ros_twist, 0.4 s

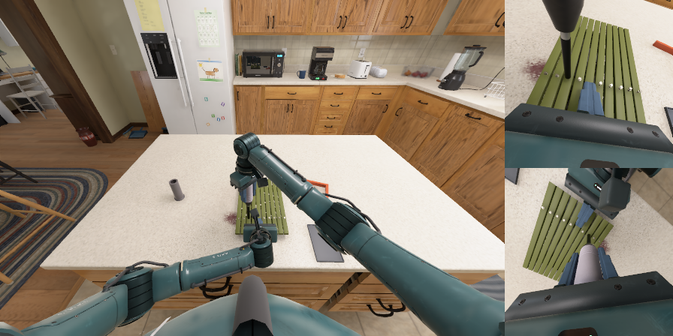R 523 16 179, 0 0 -100, -71 71 0, 34. L 500 -26 50, 83 0 -56, 0 -100 0, 0. Base. Head 0 39. Camera 114 0 634, 78 0 -63, 0 -100 0

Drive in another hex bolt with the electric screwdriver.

right_twist: {linear: {x: 0.000, y: 0.000, z: -0.002}, angular: {x: 0.00, y: 0.00, z: 0.00}}
right_gripper: {position: 0.000}
left_twist: {linear: {x: 0.000, y: 0.000, z: 0.000}, angular: {x: 0.00, y: 0.00, z: 0.00}}
left_gripper: {position: 0.000}
cmd_vel: {linear: {x: 0.000, y: 0.000}, angular: {z: 0.000}}
head: {pan: 0.00, tilt: 0.00}
